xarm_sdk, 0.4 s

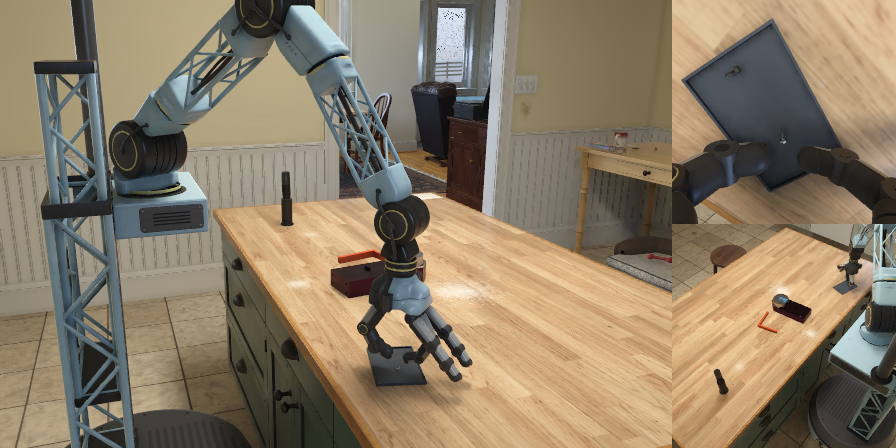R 467 -531 791, 0 0 -100, 66 -75 0, 22, tips 0 -24 157, 30 125 157, 0 21 160, -30 124 157. Camera -14 -1526 1362, 32 91 -26, 94 -33 0
arm.set_servo_cartesian([466.5, -531.0, 790.9, -180.0, 0.0, 41.5])
arm.set_gripper_position(120)
arm.move_thumb(0.0, -23.8, 157.5)
arm.move_index(30.3, 124.5, 156.8)
arm.move_middle(0.0, 21.0, 160.1)
arm.move_ring(-30.3, 124.4, 157.2)

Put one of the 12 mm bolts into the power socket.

arm.set_servo_cartesian([466.0, -531.0, 786.0, -179.9, -0.1, 44.0])
arm.set_gripper_position(72)
arm.move_thumb(0.0, -18.2, 157.5)
arm.move_index(30.3, 124.4, 156.9)
arm.move_middle(0.0, 16.5, 160.1)
arm.move_ring(-30.3, 123.6, 157.6)
